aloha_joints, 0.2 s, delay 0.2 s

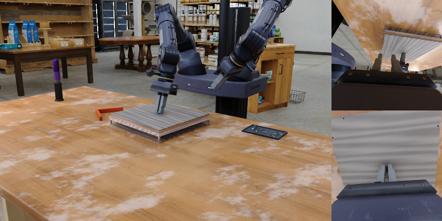R joints -27 72 3 62 -40 49 58, 596 79 66, 26 -3 -97, -8 -100 0, 7. L joints 33 33 13 88 11 67 -117, 475 275 179, 0 -63 -78, 100 -1 0, 26. Torso joints 506. Base. Camera 1568 932 431, -74 -62 -27, -64 76 0
[0.570, 0.580, 0.230, 1.532, 0.197, 1.172, -2.034, 0.23, -0.478, 1.252, 0.054, 1.091, -0.693, 0.861, 1.008, 0.07, 0.506, 0.000, 0.000, 0.000]

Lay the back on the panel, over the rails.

[0.570, 0.581, 0.230, 1.531, 0.197, 1.173, -2.033, 0.23, -0.475, 1.257, 0.054, 1.091, -0.692, 0.853, 1.008, 0.19, 0.506, 0.000, 0.000, 0.000]
